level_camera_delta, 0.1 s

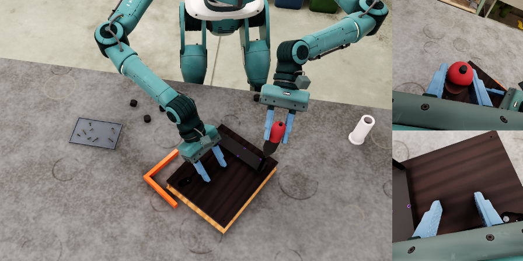R 55 1004 513, 44 78 -44, -71 0 -71, 56. L 199 826 512, -19 55 -81, -98 -9 17, 34. Base. Camera 1830, 0 84 54, 100 0 0

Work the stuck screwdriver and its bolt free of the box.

R497517499502501502501 L501502500500500498477
